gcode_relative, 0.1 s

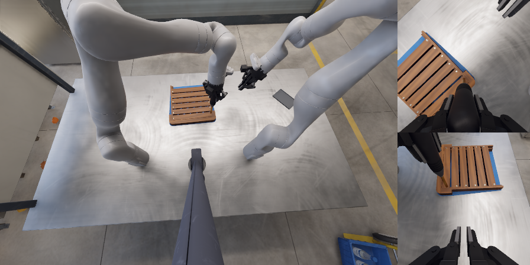R 402 -283 192, 0 43 -90, 100 0 0, 10. L 326 -111 209, 7 -4 -100, -65 -76 -1, 36. Camera -104 -3 800, 36 -2 -93, -6 -100 0

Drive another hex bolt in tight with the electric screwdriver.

T1 G91 G1 X0.0 Y0.0 Z0.0 A0.0 B0.0 C0.0 S9.4
T2 G91 G1 X0.2 Y-0.1 Z-0.4 A0.0 B0.0 C0.0 S23.5
